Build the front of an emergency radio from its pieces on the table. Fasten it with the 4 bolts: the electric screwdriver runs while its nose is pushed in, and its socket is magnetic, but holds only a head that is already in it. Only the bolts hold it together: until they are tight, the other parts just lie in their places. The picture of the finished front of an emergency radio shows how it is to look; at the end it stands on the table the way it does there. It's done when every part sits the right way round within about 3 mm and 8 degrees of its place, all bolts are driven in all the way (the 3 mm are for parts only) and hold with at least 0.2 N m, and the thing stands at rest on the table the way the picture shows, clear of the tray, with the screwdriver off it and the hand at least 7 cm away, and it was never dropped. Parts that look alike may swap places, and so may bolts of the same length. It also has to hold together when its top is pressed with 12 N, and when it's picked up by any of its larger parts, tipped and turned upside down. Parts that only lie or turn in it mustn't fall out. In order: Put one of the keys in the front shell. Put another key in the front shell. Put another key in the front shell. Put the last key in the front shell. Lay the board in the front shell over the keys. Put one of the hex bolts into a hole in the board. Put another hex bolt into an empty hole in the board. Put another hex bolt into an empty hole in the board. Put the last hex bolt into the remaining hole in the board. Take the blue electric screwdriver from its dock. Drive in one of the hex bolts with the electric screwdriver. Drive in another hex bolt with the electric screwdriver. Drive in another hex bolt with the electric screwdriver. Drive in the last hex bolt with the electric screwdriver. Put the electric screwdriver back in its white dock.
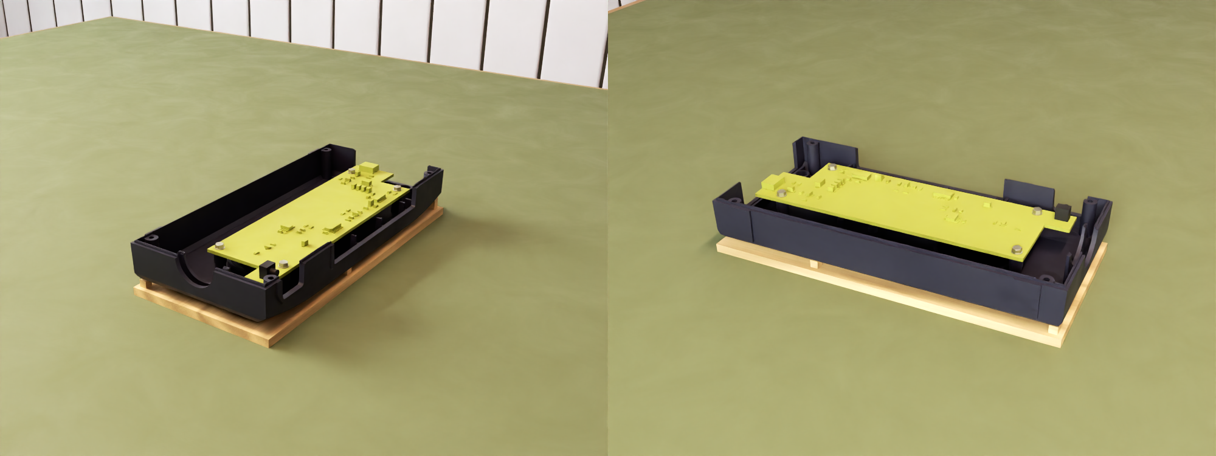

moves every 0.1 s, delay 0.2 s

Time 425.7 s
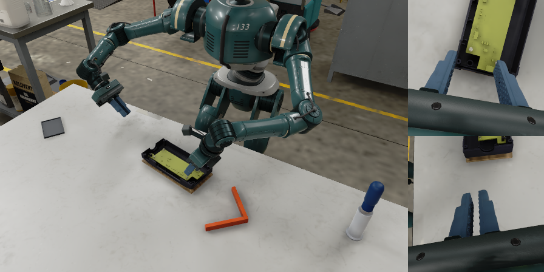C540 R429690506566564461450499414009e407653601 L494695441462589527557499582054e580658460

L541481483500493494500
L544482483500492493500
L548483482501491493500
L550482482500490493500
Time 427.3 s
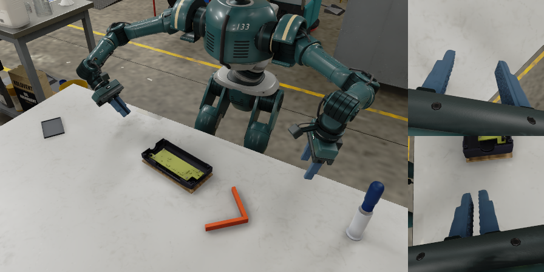C540 R429690506566564461450499414009e407653601 L574664409488599509501491600054e617634465

L547483482497490494500
L546486482497490494500
L545489482497490494500
L542496484497491495500
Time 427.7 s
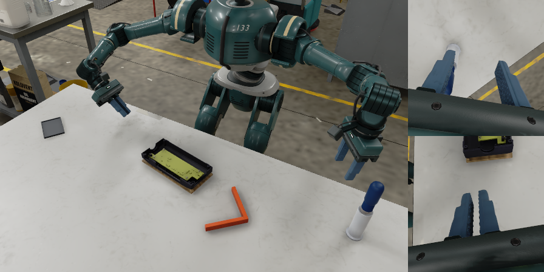C540 R429690506566564461450498414009e407653601 L594657401495600504486495599054e618629465

L536505487497492496500
L524511491498495497500
L510515495
L502512498
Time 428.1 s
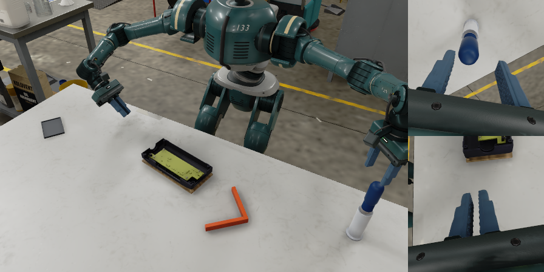C540 R429690506565564461450498414009e407653601 L609658395500600500474500597054e618627465

hold
hold
hold
hold
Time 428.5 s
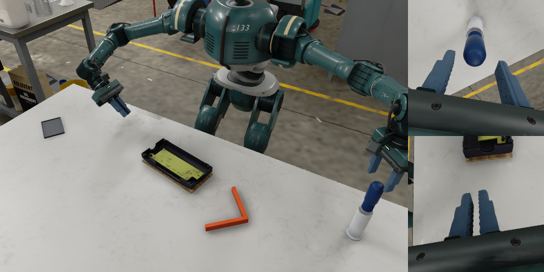C540 R429690506566564461450499414009e407653601 L610661395501600500474500597054e619629466

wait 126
L500501500
L500508500
L501517500
L501525500
L501530500
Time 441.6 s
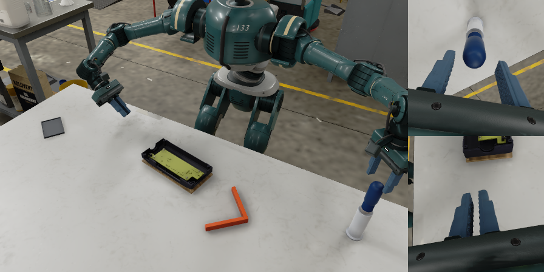C540 R429690506566564461450499414009e407653601 L610665395501600500474500597054e620630466

L501531499
L501531499
L500525500
L500518500
